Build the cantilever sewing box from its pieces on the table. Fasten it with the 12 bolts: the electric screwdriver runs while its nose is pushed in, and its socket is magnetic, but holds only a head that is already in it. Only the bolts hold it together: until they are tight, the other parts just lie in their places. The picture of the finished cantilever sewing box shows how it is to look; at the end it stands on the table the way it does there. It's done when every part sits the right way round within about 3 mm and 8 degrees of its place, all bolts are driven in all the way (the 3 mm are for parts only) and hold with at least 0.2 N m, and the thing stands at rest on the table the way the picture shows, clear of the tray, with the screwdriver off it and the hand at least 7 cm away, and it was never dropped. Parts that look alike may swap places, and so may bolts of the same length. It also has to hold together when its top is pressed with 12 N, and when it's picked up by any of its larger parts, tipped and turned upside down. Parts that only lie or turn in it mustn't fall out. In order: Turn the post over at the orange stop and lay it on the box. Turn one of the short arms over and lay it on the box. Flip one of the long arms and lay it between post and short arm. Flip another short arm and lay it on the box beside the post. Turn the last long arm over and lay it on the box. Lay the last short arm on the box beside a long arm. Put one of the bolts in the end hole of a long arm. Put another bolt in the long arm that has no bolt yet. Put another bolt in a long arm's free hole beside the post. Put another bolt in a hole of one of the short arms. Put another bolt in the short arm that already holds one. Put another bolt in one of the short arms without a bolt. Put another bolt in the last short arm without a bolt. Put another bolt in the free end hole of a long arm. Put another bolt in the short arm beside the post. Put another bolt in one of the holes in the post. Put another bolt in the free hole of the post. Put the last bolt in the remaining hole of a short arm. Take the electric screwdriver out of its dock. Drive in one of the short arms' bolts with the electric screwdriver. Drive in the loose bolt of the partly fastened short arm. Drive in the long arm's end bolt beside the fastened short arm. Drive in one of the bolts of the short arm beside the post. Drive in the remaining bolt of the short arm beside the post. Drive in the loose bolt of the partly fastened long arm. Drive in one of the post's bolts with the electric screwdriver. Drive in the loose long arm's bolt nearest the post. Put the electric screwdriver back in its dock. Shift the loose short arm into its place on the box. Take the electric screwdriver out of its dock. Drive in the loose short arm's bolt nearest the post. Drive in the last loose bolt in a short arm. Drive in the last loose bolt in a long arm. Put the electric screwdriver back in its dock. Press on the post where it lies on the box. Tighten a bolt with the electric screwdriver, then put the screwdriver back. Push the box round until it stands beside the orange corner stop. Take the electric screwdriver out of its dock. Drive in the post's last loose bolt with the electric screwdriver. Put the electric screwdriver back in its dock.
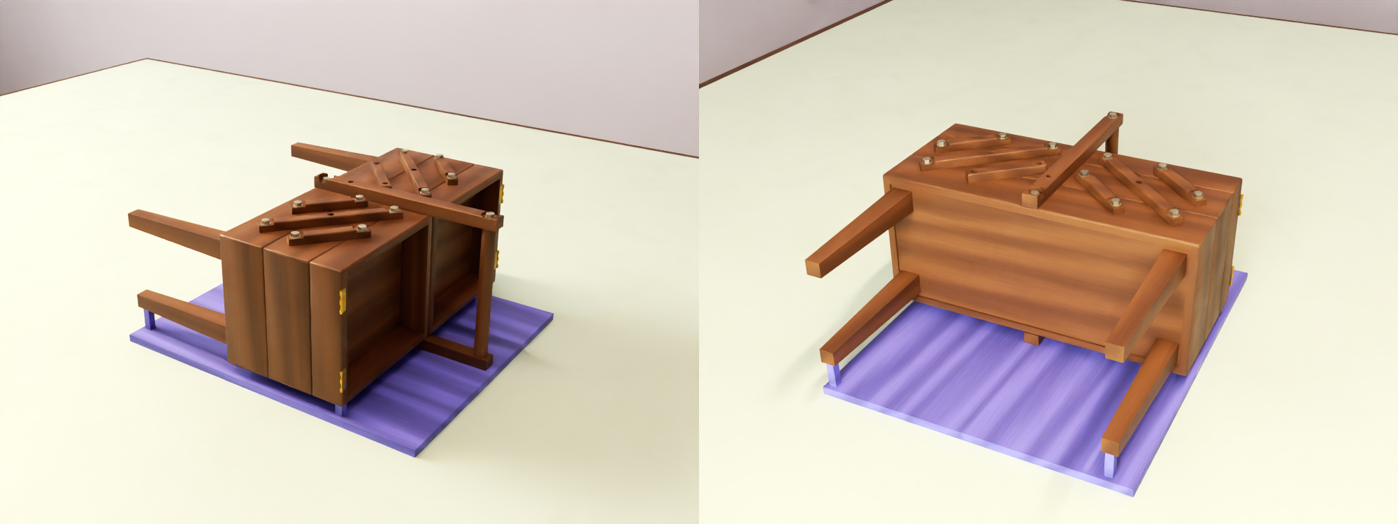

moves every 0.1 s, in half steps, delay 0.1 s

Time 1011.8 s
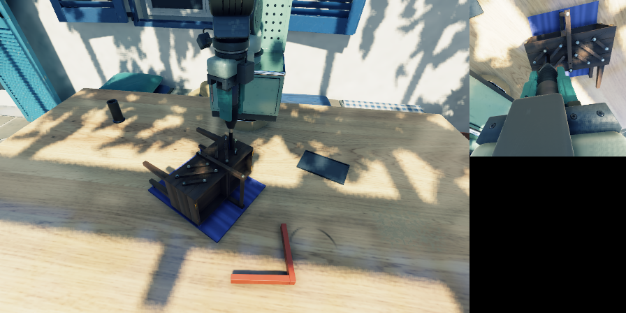C541 R500567363501600499440500420032e495447416

R501506502
hold
R503500501
hold
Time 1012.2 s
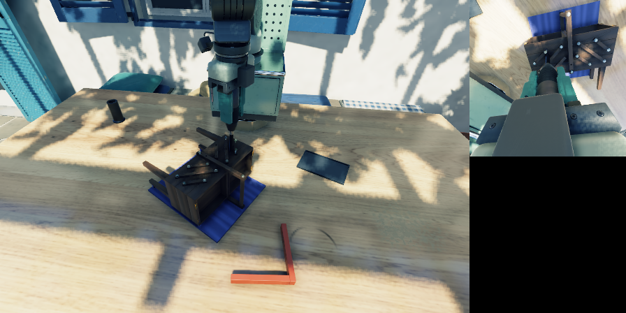C541 R500568363501600499440500420032e495447415

R504500499
hold
R504498499
hold
